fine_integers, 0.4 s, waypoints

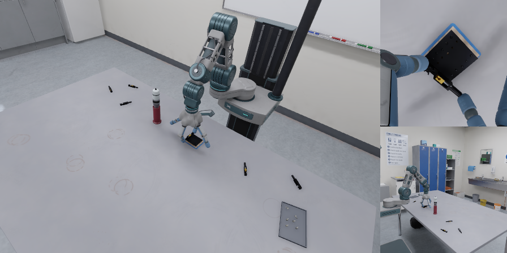R 495 -53 41, -1 0 -100, 100 -2 -1, 66, tips 0 -41 157, 114 0 146, 0 44 157, -118 0 144. Base. Camera 1121 371 785, -61 -42 -67, -61 79 7
49510,-5267,4123,-22444,-21917,40,6627,0,-4136,15711,11363,0,14597,0,4391,15748,-11801,0,14351,0,0,0

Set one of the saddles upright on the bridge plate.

49524,-5300,3539,-22450,-21924,31,5128,0,-3854,15657,11373,0,14588,0,3877,15661,-11801,0,14291,0,0,0
